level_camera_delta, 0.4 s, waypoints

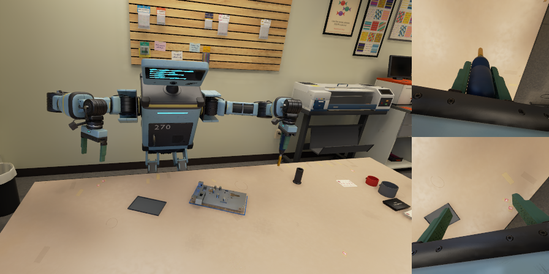R -453 500 927, -9 98 -15, -86 0 50, 110. L 440 482 1135, -1 100 0, -12 0 99, 34. Base. Camera 731, 3 38 92, 100 -7 0

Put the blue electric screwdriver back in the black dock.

R500500500 L646520547500482499466 B500500500
